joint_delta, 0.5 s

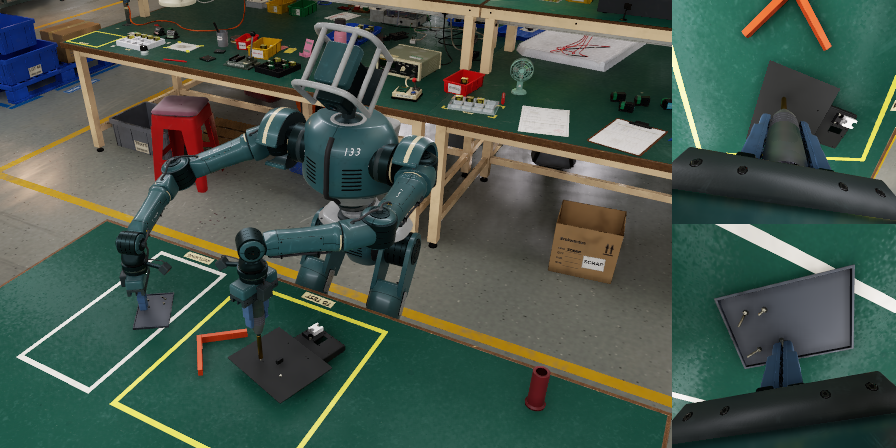R joints 65 49 -76 68 -103 80 -108, 536 -381 15, 0 1 -100, 81 58 1, 2. L joints 90 8 -86 56 -92 93 -53, 577 48 173, 0 -1 -100, -98 17 0, 37. Torso joints 351. Base. Camera 1550 816 1202, -74 -42 -53, -49 87 -1

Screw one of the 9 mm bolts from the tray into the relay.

R500499500498500500499499 L496500498499499496499463 B500500500
